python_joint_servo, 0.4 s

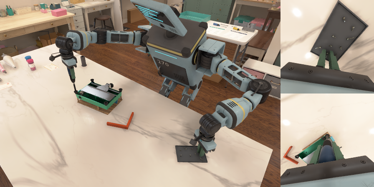R joints 132 38 -89 56 -88 100 -152, 651 -367 217, 2 0 -100, -17 -98 0, 34. L joints 112 72 -94 97 -95 77 -6, 486 461 15, 0 0 -100, -52 -85 -1, 12. Torso joints 345. Base. Camera 1126 597 827, -61 -52 -60, -65 76 1
right.servo_j([2.298, 0.664, -1.551, 0.977, -1.531, 1.749, -2.648])
right.gripper.move(0.034)
left.servo_j([1.954, 1.265, -1.644, 1.694, -1.657, 1.348, -0.110])
left.gripper.move(0.012)
torso.move(0.345)
base.move(0.000, 0.000, 0.000)

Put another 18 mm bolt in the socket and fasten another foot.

right.servo_j([2.296, 0.666, -1.550, 0.980, -1.527, 1.750, -2.646])
right.gripper.move(0.000)
left.servo_j([1.953, 1.265, -1.644, 1.694, -1.658, 1.346, -0.110])
